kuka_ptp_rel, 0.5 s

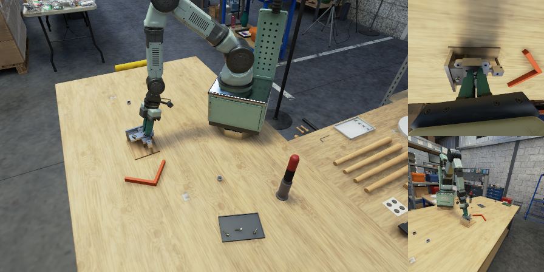R joints 66 46 12 129 -3 -11 -26, 261 -359 83, 28 -16 -95, 50 87 0, 11. Camera 1030 166 841, -71 -24 -66, -32 95 1

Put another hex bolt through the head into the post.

PTP_REL {A1 -0.06, A2 0.01, A3 -0.05, A4 0.00, A5 -0.16, A6 -0.02, A7 0.13}
GRIP(25.7)
